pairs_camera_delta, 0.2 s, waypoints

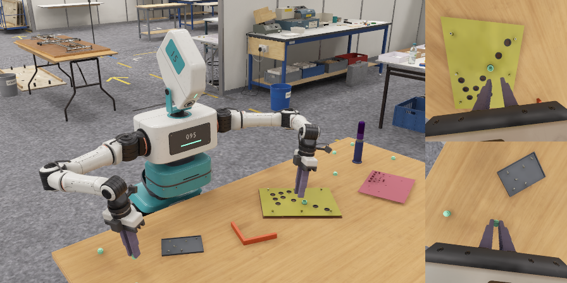R -260 365 1383, 14 87 47, 86 12 -49, 14. L 353 209 1709, -10 95 29, 19 30 -93, 26. Base. Camera 925, -2 -92 -38

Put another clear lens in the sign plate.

R: position x=+34 y=-20 z=+15 rotation rx=+5.9 ry=+4.7 rz=-5.1 grip=-14 | L: position x=-24 y=-4 z=-15 rotation rx=-4.6 ry=-5.2 rz=+5.7 | base forward=+0 left=+0 turn_left=+0.0
